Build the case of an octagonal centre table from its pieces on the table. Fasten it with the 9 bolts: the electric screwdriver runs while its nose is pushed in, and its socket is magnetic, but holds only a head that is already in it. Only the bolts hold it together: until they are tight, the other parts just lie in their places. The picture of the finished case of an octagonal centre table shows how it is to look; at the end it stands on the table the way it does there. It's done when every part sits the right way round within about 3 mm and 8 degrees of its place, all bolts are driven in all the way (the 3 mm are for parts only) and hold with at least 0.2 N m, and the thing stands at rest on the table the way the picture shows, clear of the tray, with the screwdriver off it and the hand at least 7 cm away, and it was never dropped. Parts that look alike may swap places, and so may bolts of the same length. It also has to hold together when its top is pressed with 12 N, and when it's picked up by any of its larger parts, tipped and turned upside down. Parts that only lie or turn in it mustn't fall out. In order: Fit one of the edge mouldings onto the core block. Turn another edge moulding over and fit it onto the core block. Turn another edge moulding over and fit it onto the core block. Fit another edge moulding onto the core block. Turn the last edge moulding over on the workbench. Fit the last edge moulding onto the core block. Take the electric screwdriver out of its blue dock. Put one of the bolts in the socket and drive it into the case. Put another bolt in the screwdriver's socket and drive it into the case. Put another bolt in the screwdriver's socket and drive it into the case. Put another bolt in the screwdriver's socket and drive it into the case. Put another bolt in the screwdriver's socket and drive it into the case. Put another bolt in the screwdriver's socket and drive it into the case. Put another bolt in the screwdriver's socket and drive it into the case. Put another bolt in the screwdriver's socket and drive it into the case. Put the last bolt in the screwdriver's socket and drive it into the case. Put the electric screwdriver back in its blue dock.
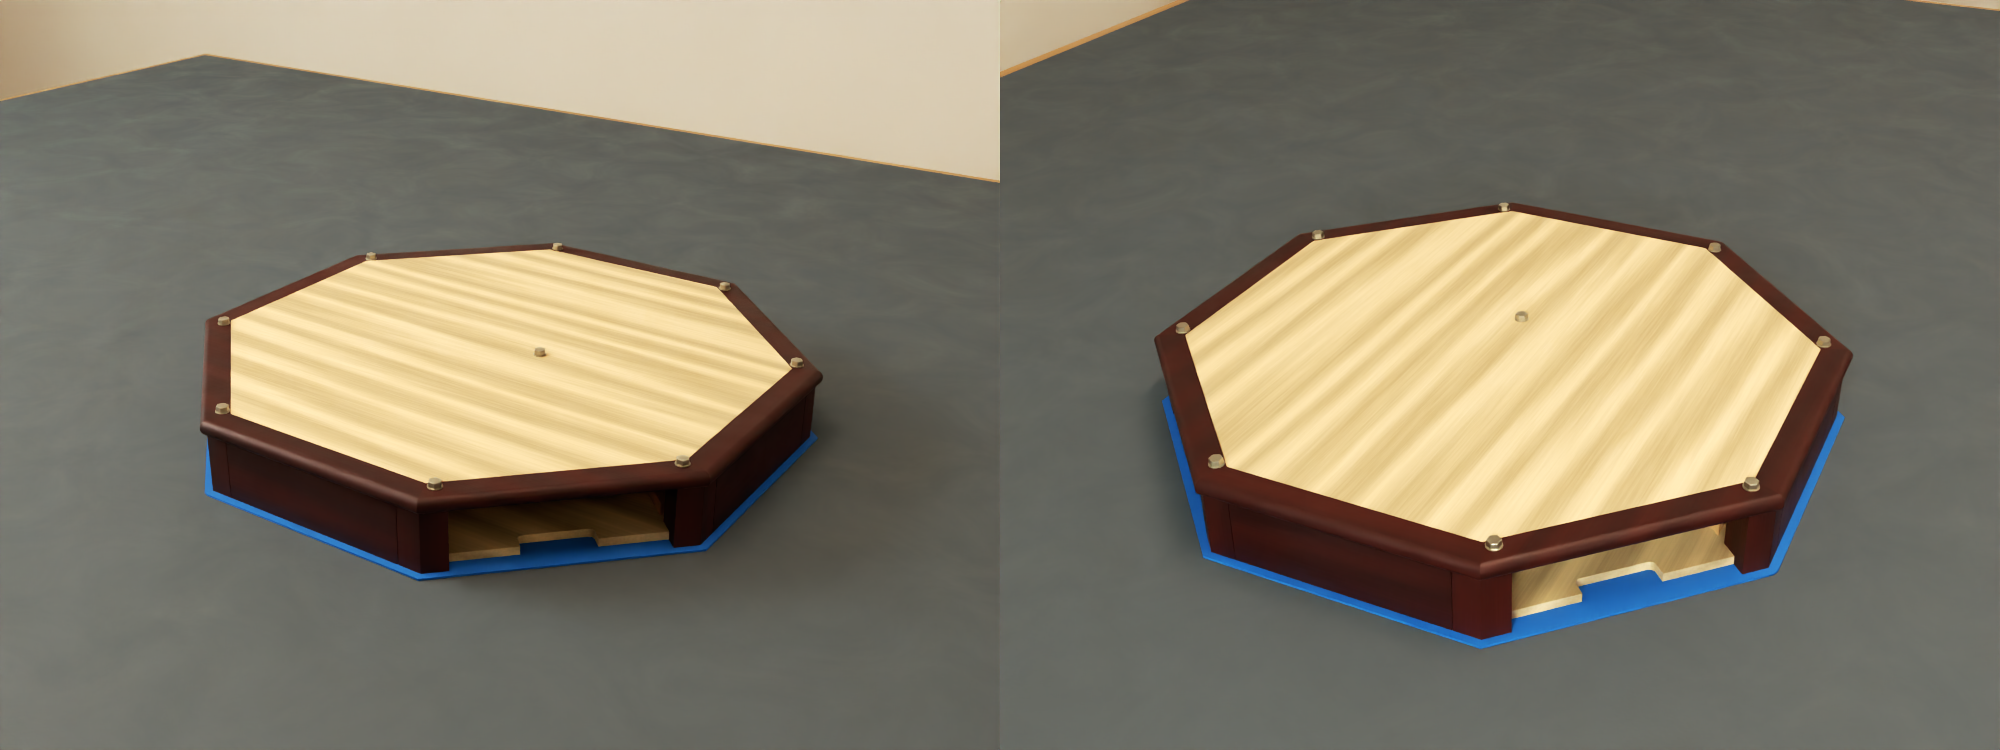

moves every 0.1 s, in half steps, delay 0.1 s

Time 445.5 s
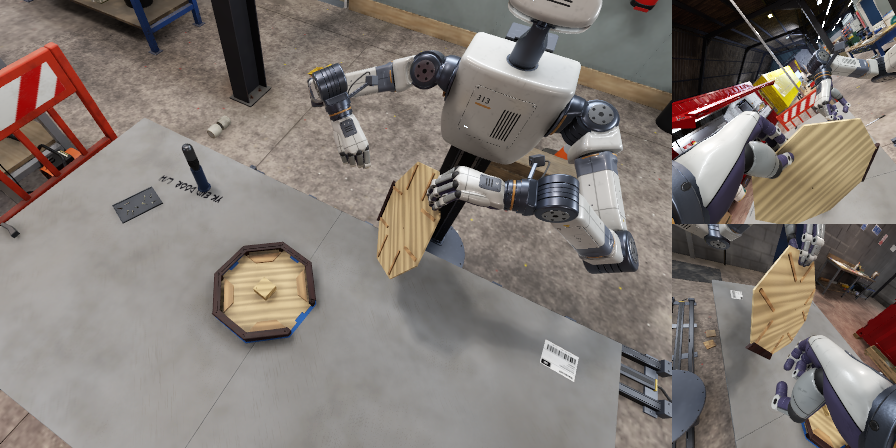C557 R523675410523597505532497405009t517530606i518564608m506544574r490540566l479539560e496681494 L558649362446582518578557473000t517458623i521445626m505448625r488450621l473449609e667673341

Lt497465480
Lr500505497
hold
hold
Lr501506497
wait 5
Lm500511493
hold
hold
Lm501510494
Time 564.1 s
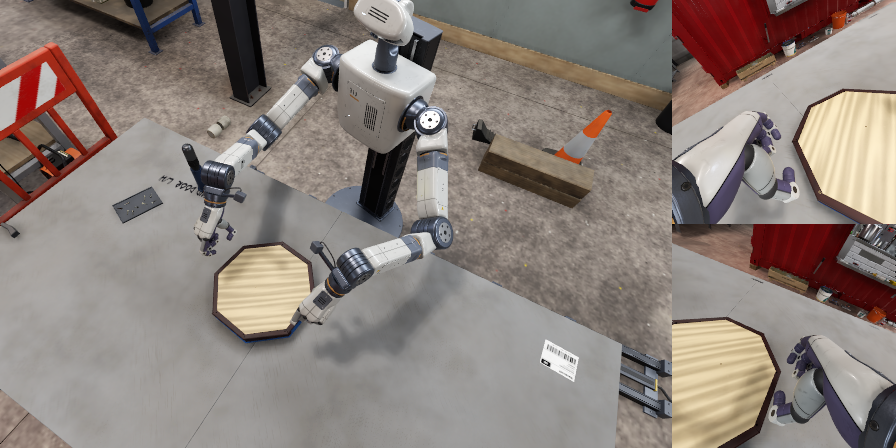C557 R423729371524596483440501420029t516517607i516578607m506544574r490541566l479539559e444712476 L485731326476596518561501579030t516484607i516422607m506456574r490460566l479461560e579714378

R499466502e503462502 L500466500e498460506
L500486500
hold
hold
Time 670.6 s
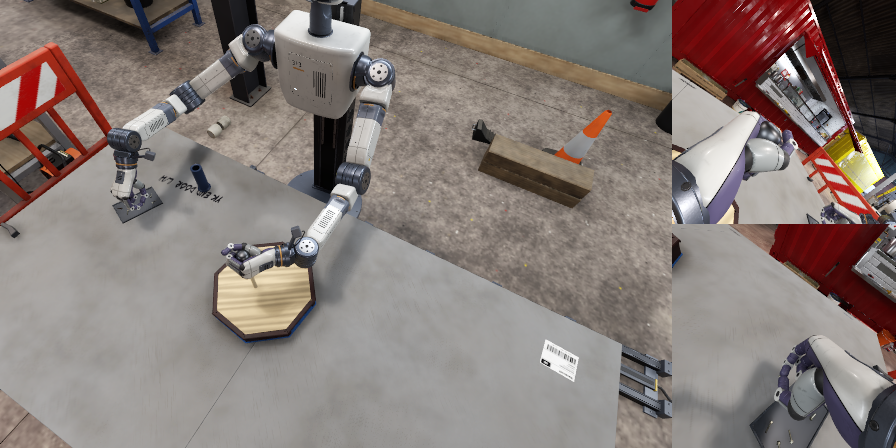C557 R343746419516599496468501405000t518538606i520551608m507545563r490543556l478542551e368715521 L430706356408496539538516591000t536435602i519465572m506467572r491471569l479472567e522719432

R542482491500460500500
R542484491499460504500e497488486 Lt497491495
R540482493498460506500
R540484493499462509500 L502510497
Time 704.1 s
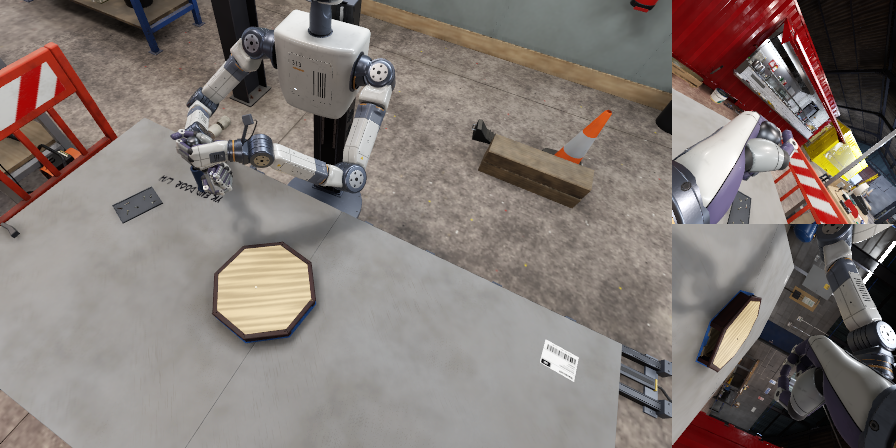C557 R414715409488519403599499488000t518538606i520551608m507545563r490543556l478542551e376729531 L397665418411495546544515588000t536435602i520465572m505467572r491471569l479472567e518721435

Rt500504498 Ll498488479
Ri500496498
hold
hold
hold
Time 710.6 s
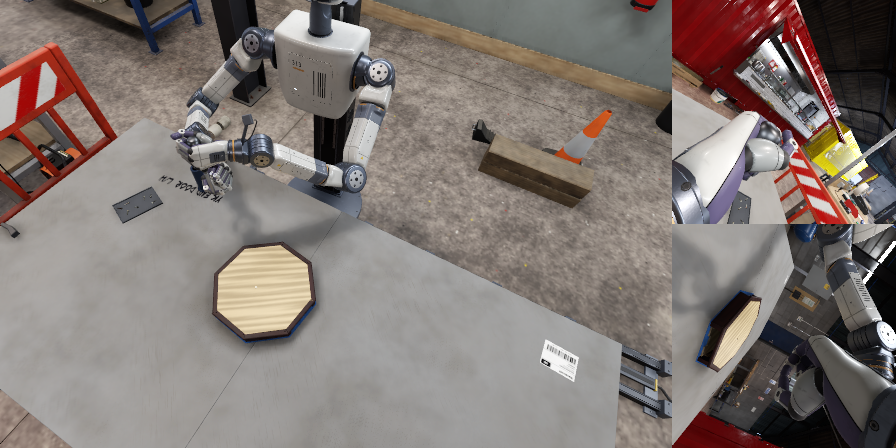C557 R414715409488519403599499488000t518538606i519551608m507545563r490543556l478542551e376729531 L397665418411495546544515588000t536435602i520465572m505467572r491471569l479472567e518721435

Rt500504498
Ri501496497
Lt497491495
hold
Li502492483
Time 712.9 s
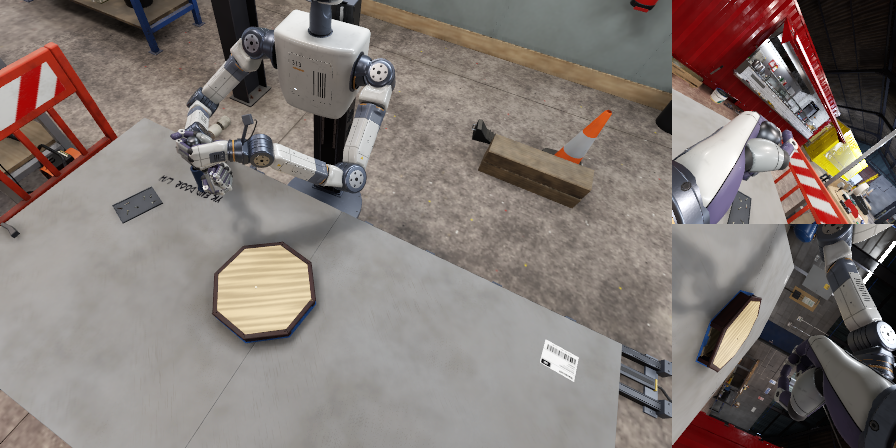C557 R414715409488519403599499488000t518537606i519552608m507545563r490543556l478542551e376729531 L397665418411495546544515588000t536435602i520465572m505467572r491471569l479472567e518721435

Rt500496500m500499507r500497503l501497503
Ri499506500m500498508r500498506l500498505 Lt498491494
Rm500499507r500499504
R502498511m500500505l500500502
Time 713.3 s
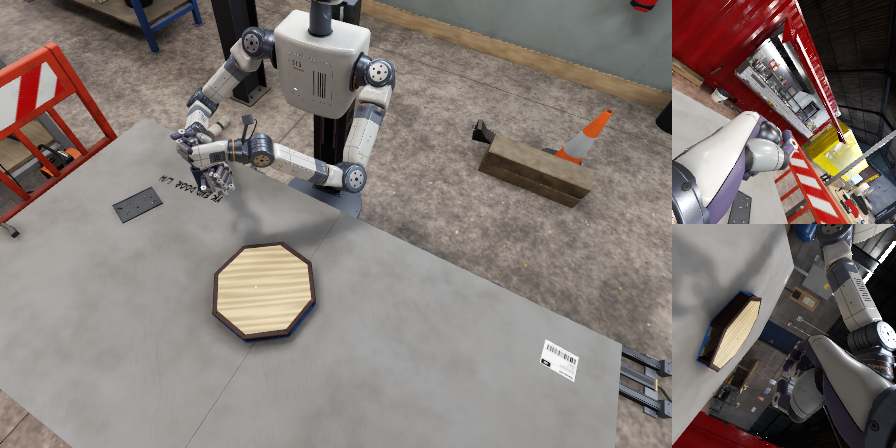C557 R413715409488519403599499488005t518532606i518562608m507543570r490540560l478539555e376729531 L397665418411495546544515588000t536435602i520465572m505467572r491471569l479472567e518721435

R502496530502500501500r500500502l501500502
R493496543510502499500
R479500543524506496500r500500502l500500502 Lr499489482
R466504533533508493500r500500502l500500502 L506500494
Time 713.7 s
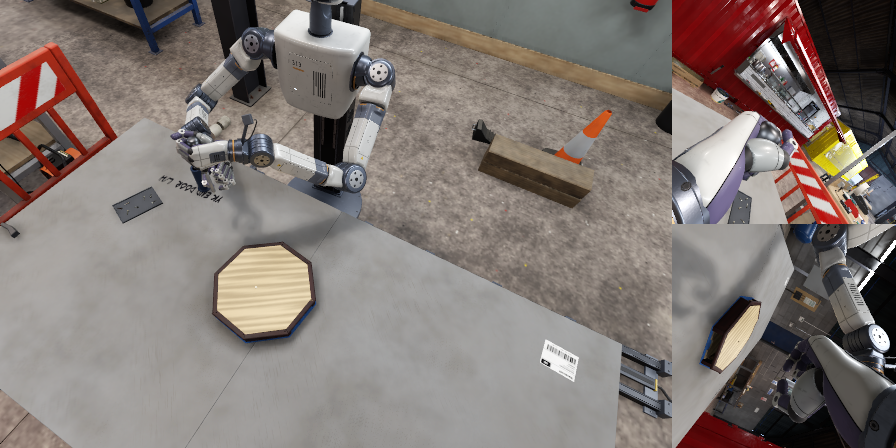C557 R413714415487523404599500487005t518533606i518562608m507543574r490540563l479539557e374728535 L397665418411495546544515588000t537435602i520465572m505467572r491471569l479472567e518721435

R464510519539510492500r500500502 L519506482498498499500
R462512511539512492500r500500502l500500502 L540512461498496499500
R464512507539514492500 L560518446498496499500t497491495e566496476
R466510509537518491500i500499500 L572520435500496500500e582488473
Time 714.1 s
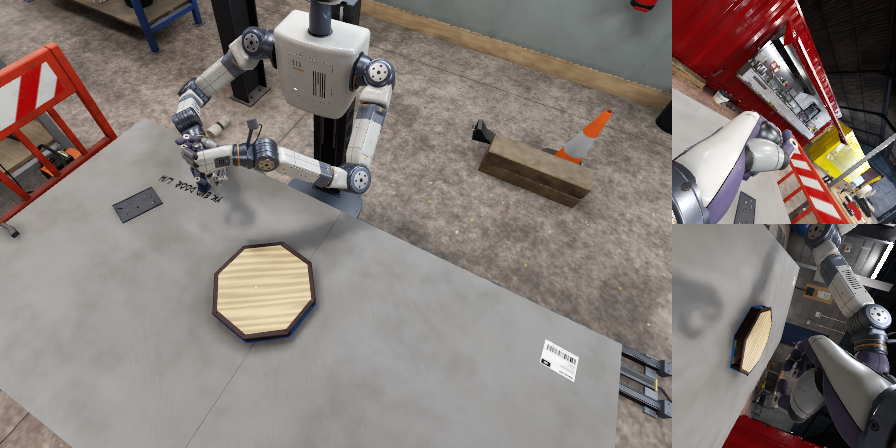C557 R405717419482548414598499479005t518533606i518562608m507543574r490540565l479539559e369722536 L402667413410495544543515589000t537435602i520465572m505467572r491471569l479472567e522721434

R470510506534522489500 L576522428500494500500
R470510506531524489500 L577522426498494499500
R471512507529526488500 L579522427499494497500e589472477
R472510506528528487500 L580520428499494497500
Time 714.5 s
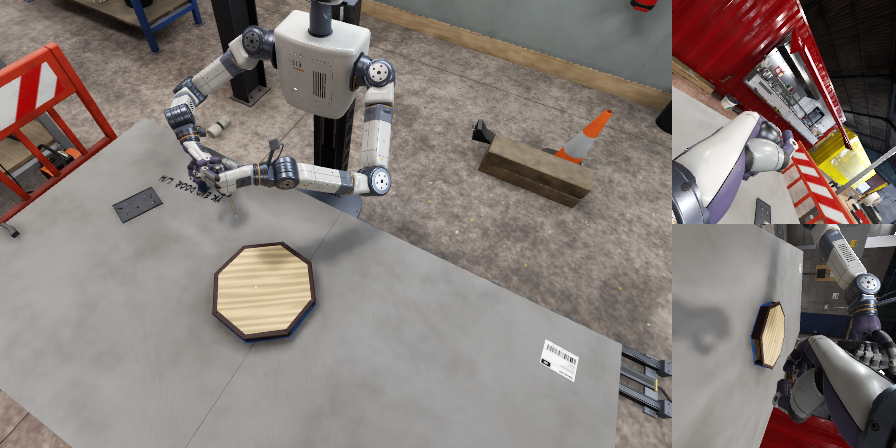C557 R399720421475567430594498465005t518533606i518561608m507543574r490540566l478539560e367718533 L417672399409495541539515591000t537435602i520465572m505467572r491471569l479472567e538719429

R475510505526530486500 L579520427499494497500
R475508505523532487500 L578520425498494499500
R475508505523532487500 L577522423
R473508504522532485500 L577526423500496500500
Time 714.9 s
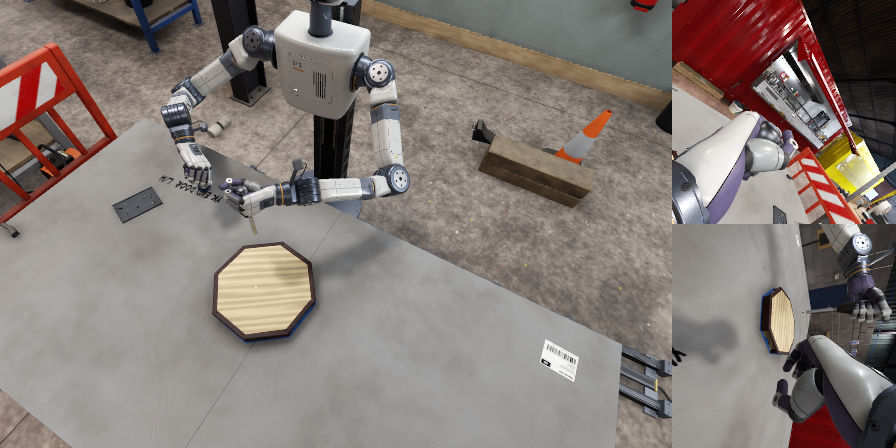C557 R393723422470580449584497446005t518533606i518561608m507543574r490540566l478539560e366716530 L433676384407495537536515592000t537435602i520465572m505467572r491471569l479472567e552715427

R473510501520532484500 L577524423500494500500
R475510502518530483500 L577524426498494499500l498488479
R475510505519530482500 L578522425498494499500
R473508504519532482500 L576524428498494499500m500488484
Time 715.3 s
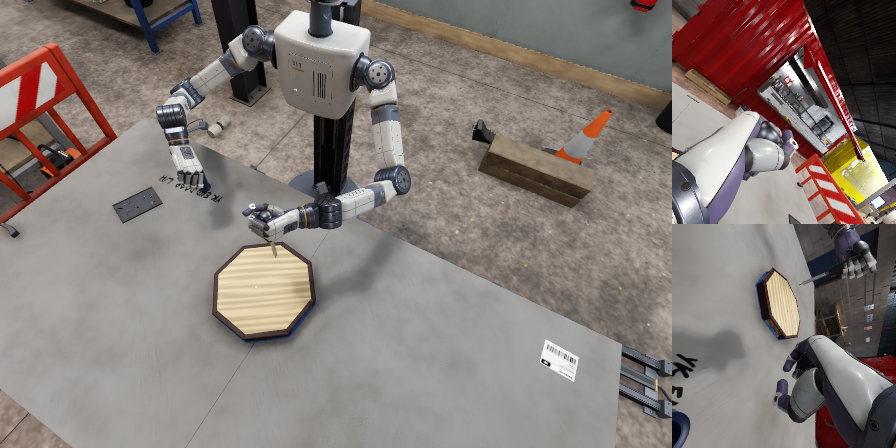C557 R388725423470590467570497429005t518533606i518561608m507543574r490540566l478539560e367715527 L448681368406495533532515593000t537435602i520465572m505467572r491471569l479472567e555720430

R472510503518532480500 L576528428501494498500r498488483
R471512505516532479500 L575538430501494498500
R470512506514532478500 L571548432500494500500
R468512505511532479500 L563552441498494499500
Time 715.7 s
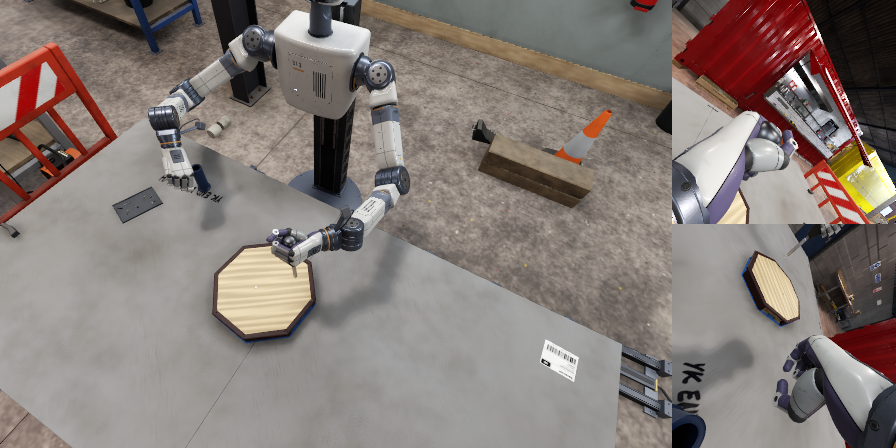C557 R383727425478596484552498415005t518533606i518561608m507543574r490540566l478539560e367715525 L463688353405495529528515595000t537435602i520465572m506467572r491472568l479472567e555721431

R468512505511532479500 L552552450498494499500t497491494
R470512506510532478500 L537546465
R471512507510534478500 L520542480
R468514508509534479500 L509530494r498487485l499487479
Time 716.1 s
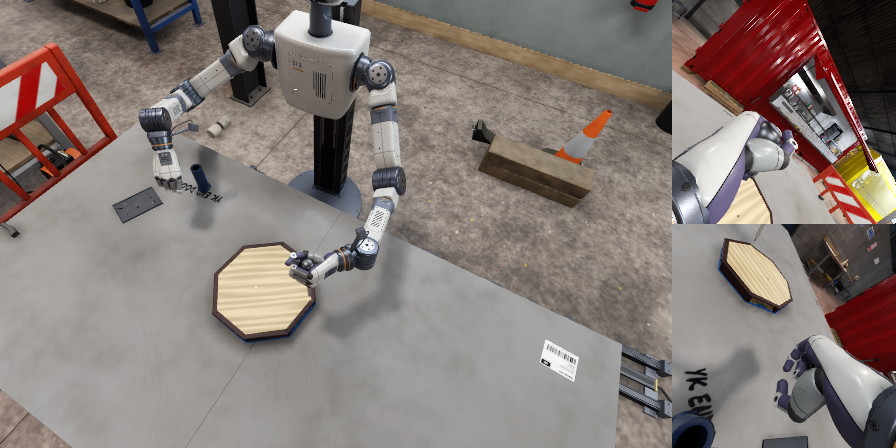C557 R377730426491599495532498405005t518533606i518561608m507543574r490540566l478539560e367715526 L473698344404495526525516595000t536435602i520465572m506467572r491472567l479472567e553721431

R467514507508534481500
R466514509505536482500t500501501
R466514511503538485500
R466514511502540487500 Li502492482
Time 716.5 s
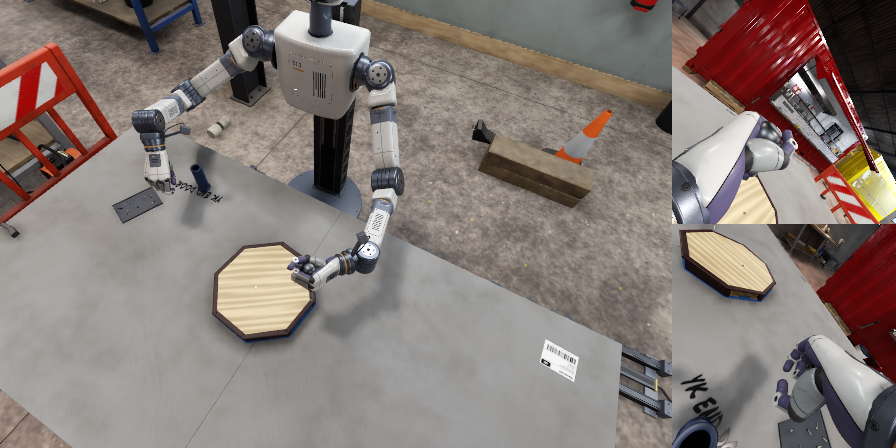C557 R371733428504600500508500400005t518533606i518561608m507543574r490540566l478539560e367716527 L473701344404495526525515596000t536435602i520465572m506467572r491472568l479472567e552722432

R466514511500540488500 L500498500
R467514510499540490500 Le507496500
R467514510500540493500 Lr499487486
R467514510500540493500 Lt498491494
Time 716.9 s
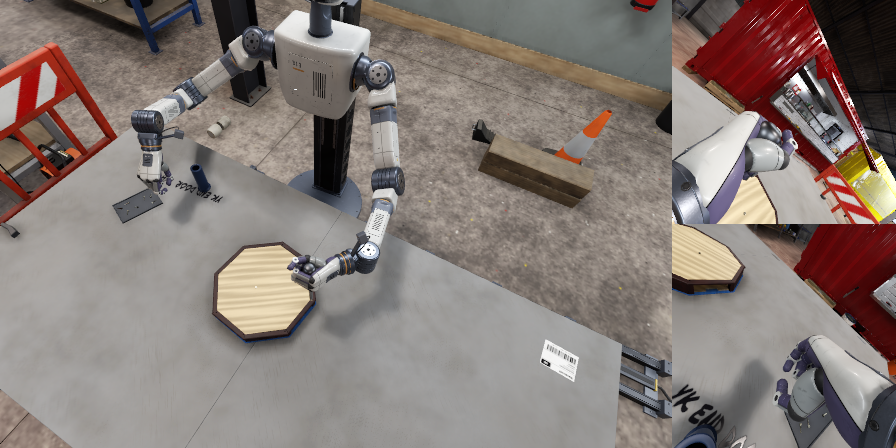C557 R364736430512599498480501402004t518533607i518561608m507543574r490540566l478539560e367718532 L473701344404495526525515596000t536435602i520465572m506467572r491472568l479472567e552722432

R468516512499540494500 L499498502501500498500
R466516511498540496500
R467516510499540497500
R467516510499540497500
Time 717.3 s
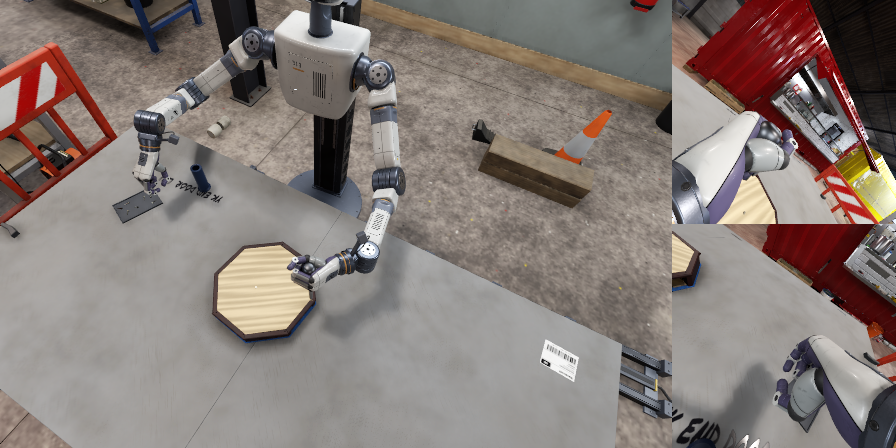C557 R358739432515599494454501411004t518533607i518561608m507543574r490540566l478539560e368720535 L473701344404495526525515596000t537435602i520465572m506467572r491471569l479472567e552722431

R466516511499542497500 Lt497491495
R468516512500540500500
R470514514500540500500 Lr498488484
R471516512500540500500
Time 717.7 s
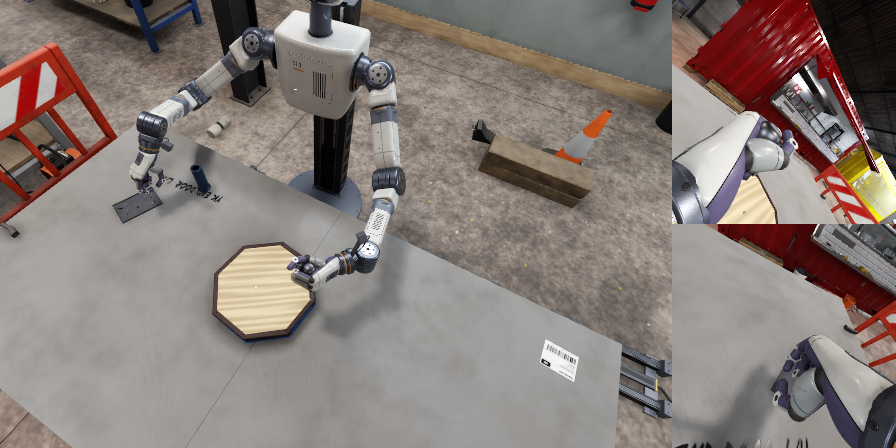C557 R351742434514598489432502427004t518533607i518561608m507543574r490540566l478539560e369722536 L473701344404495526525515596000t537435602i520465572m506467572r491471569l479472567e552722431

R469516511500542500500
R470518509502542501500
R470520509502542501500
R473522509502540501500
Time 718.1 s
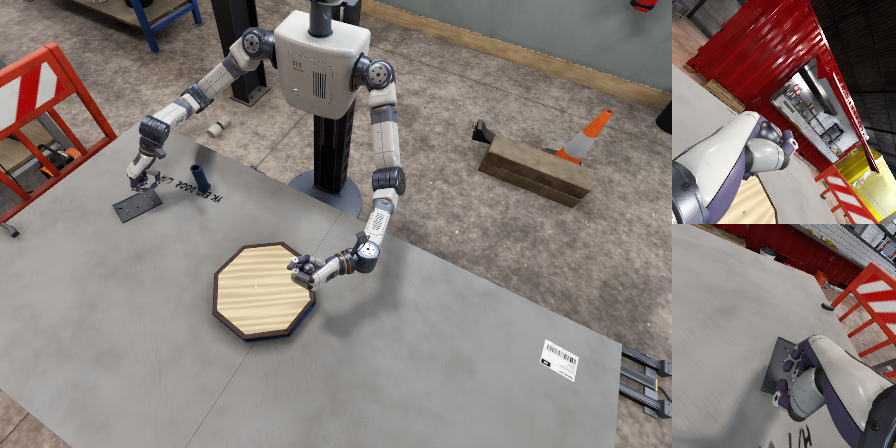C557 R345745436511598486414502450004t518533607i518561608m507543574r490540566l478539560e371725535 L473701344404495526525515596000t537435602i520465572m506467572r491471569l479472567e552722431

R473524509500540500500 Ll498488479
R475524510499540502500 Lm499489483
R475524510500542500500 Lt497491494
R476526508502542501500 Lr499488483
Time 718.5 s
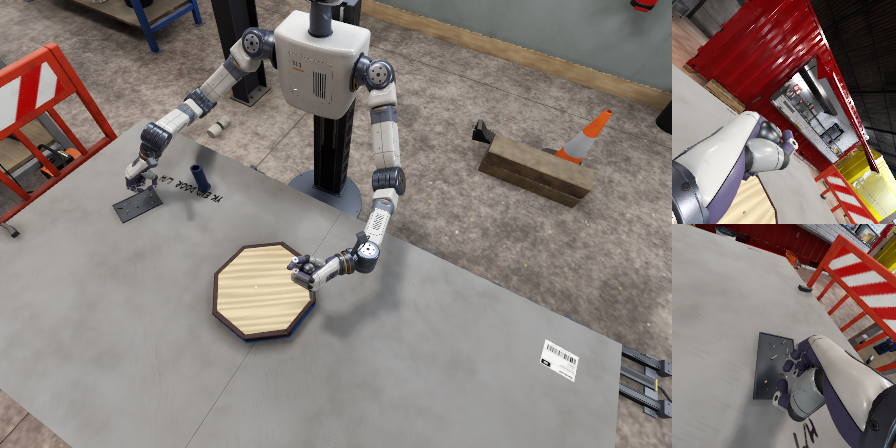C557 R340750437506598483403502475004t518533607i518561608m507543574r490540566l478539560e374727531 L473701344404495526525515596000t537435602i520465572m505467572r491471569l479472567e552722431

R474526507502542501500
R476530508502540501500
R476534508500540500500
R481538507500532500500
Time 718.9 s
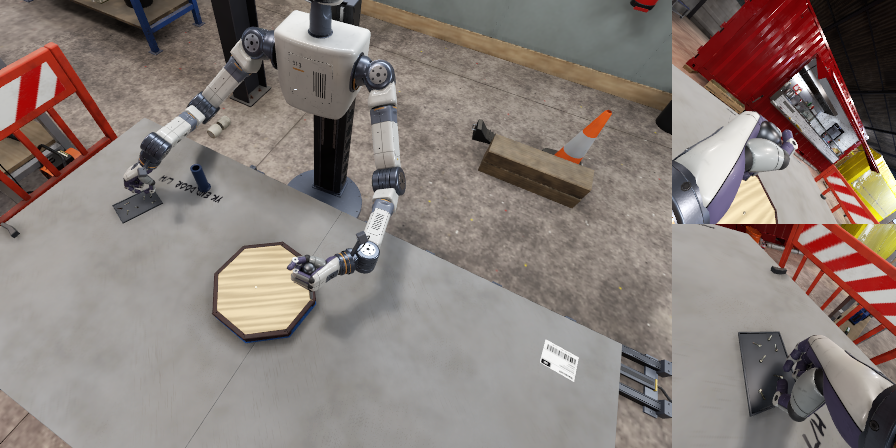C557 R335756439501599483400502504004t518533607i518561608m507543574r490540566l478539560e378730526 L473701344404495526525515596000t537435602i520465572m505467572r491471569l479472567e552722431

R488542504499520502500e511504490
R494534501 Li501492483m500489483
R499518502 Ll499487479
hold
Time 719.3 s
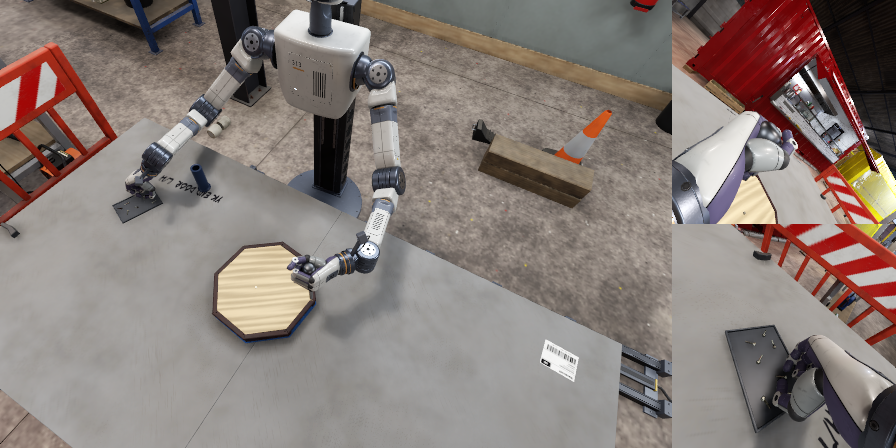C557 R332763439499598483401502516004t518533607i518561608m507543574r490540566l478539560e380731523 L473701344404495526525515596000t536435602i519465572m505467572r491471569l479472567e552721432

hold
hold
R500500500 Lr498489483
hold
hold
Li502492483
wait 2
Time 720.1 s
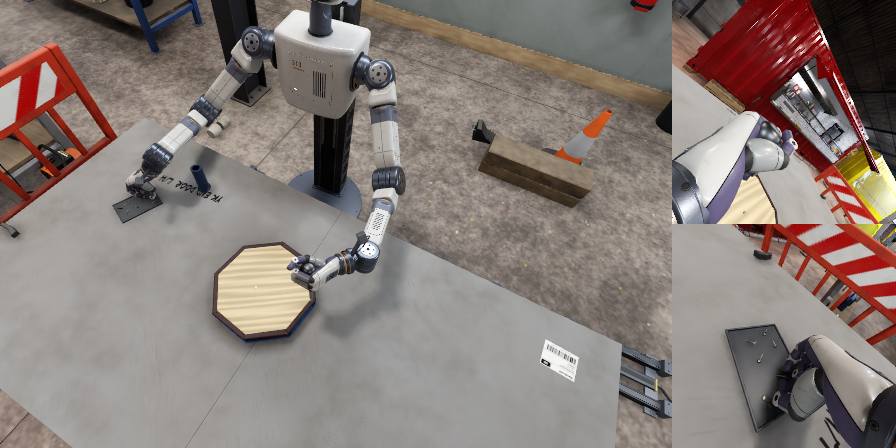C557 R333763439499598483401501516004t518533607i518561608m507543574r490540566l478539560e380731523 L473701344404495526525515596000t536435602i519465572m505467572r491471569l479472567e552721432

Lr499488483
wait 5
Lr499487485
hold
hold
Lm501488484
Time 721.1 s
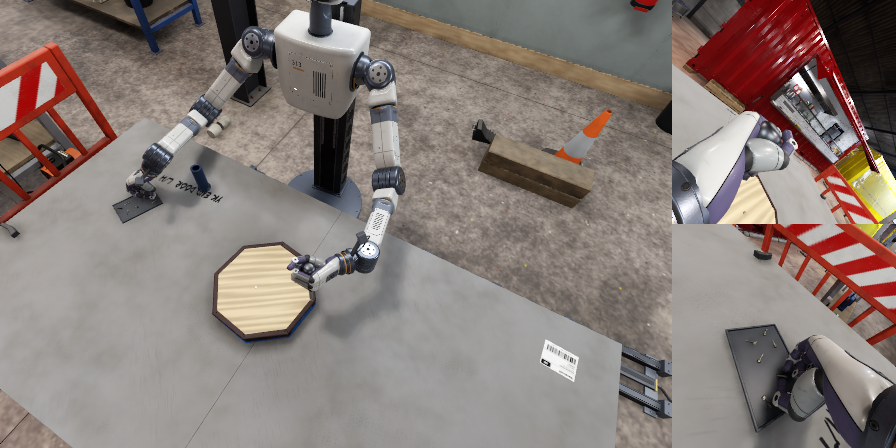C557 R333763439499598483401502516004t518533607i518561608m507543574r490540566l478539560e380731523 L473701344404495526525515596000t536435602i519465572m505467572r492472567l479472567e552721432

hold
Lr498487486
hold
Lm500489484
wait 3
Ll498488479
Li503492482m499489484
hold
hold
Lr498487486
hold
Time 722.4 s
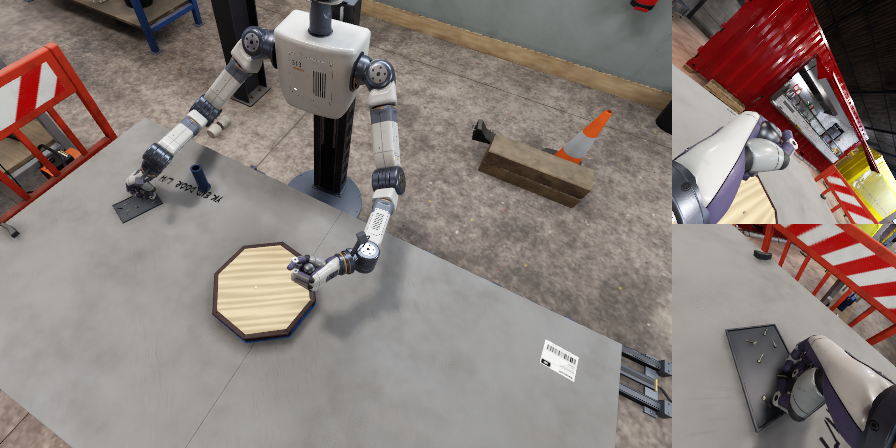C557 R333763439499598483401502516004t518533607i518561608m507543574r490540566l478539560e380731523 L473701344404495526525515596000t537435602i520465572m505467572r491471569l479472567e552721432

hold
hold
Li502492482l499487478
hold
hold
Lr499488485
Lm500489483
hold
hold
hold
Lr499488484
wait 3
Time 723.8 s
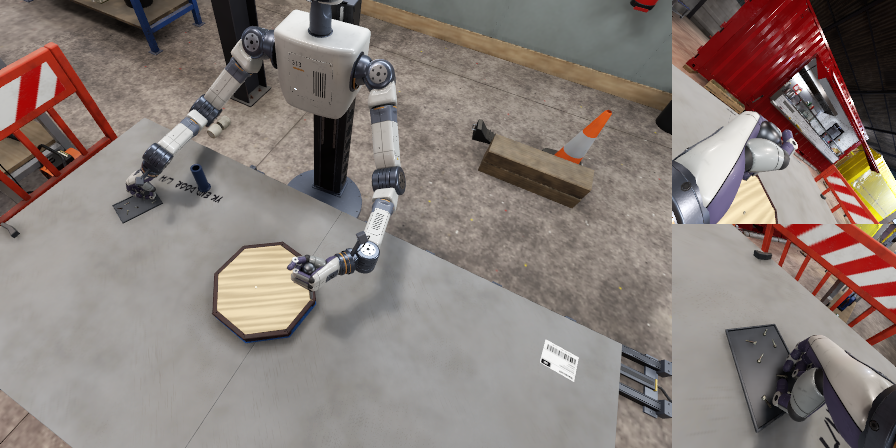C557 R333763439499598483401502516004t518533607i518561608m507543574r490540566l478539560e380731523 L473701344404495526525515596000t537435602i520465572m505467572r492471569l479472567e552721432

Lr498488484
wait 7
Lr499488483l498488479
hold
hold
hold
L502500501
R497502501500496500500 L502504501i501492483l499487479
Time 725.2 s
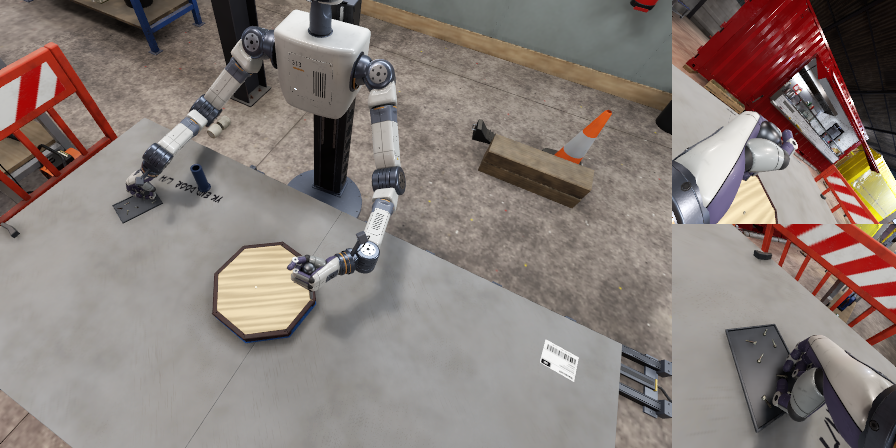C557 R333763439499598483401502516004t518533607i518561608m507543574r490540566l478539560e380731523 L473701344404495526525515596000t537435602i520465572m505467572r491471569l479472567e552721432

R497506501 L502506501
R499510502 L501504503
L501502503
L499502502
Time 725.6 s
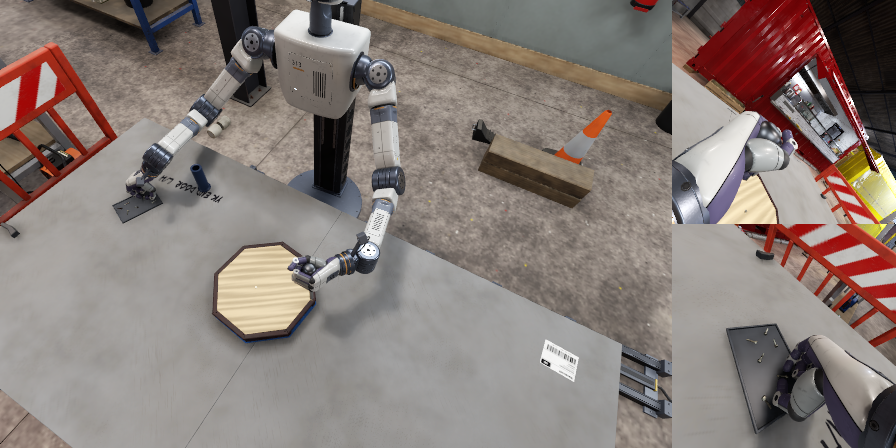C557 R332764439499598483401501514004t518534606i518561608m507543574r490540566l478539560e380731524 L473702344404495526525515596000t536435602i519465572m505467572r491471569l479472567e552722432

R500504500t500499500i500499500 L500504500
L499506502
Li502492483
hold
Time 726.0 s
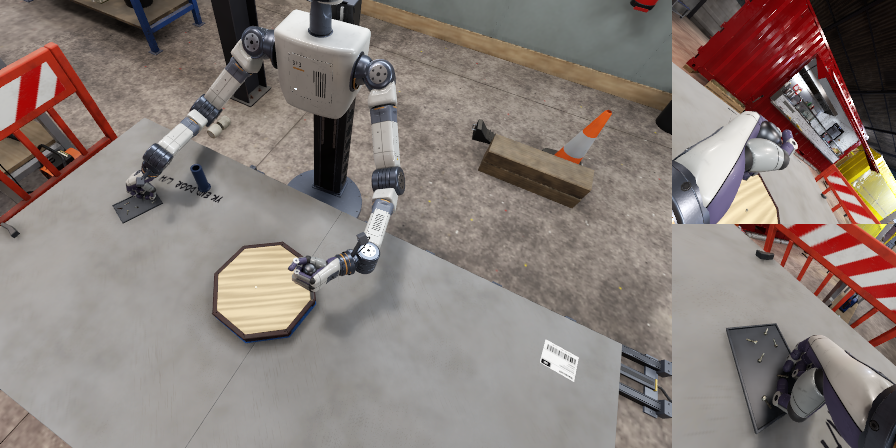C557 R332764439499598483401501514004t518534606i518561608m507543574r490540566l478539560e380731524 L473703344404495526525515596000t536435602i519465572m505467572r491471569l479472567e552722432

hold
hold
Rt499499501 Lm500488484r498488483
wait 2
Rt499498501
hold
